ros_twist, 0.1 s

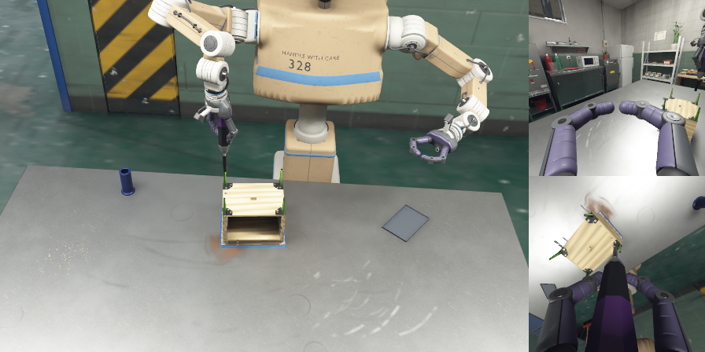R 357 -285 354, -10 9 -99, -65 -76 0, 27, tips 0 -26 145, 0 18 146. L 422 280 360, 71 -71 0, -71 -71 1, 5, tips 0 11 130, 0 -11 131. Base. Camera 1726 -138 1416, -75 -1 -66, -4 100 3

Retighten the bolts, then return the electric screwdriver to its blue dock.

right_twist: {linear: {x: -0.001, y: -0.162, z: -0.001}, angular: {x: 0.00, y: 0.00, z: 0.00}}
right_gripper: {position: 0.012}
right_thumb: {thumb_x: 0.000, thumb_y: 0.000, thumb_z: 0.000}
right_index: {index_x: 0.000, index_y: 0.000, index_z: 0.000}
left_twist: {linear: {x: -0.003, y: 0.007, z: -0.001}, angular: {x: 0.00, y: 0.00, z: 0.00}}
left_gripper: {position: 0.005}
left_thumb: {thumb_x: 0.000, thumb_y: 0.000, thumb_z: 0.000}
left_index: {index_x: 0.000, index_y: 0.000, index_z: 0.000}
cmd_vel: {linear: {x: 0.000, y: 0.000}, angular: {z: 0.00}}
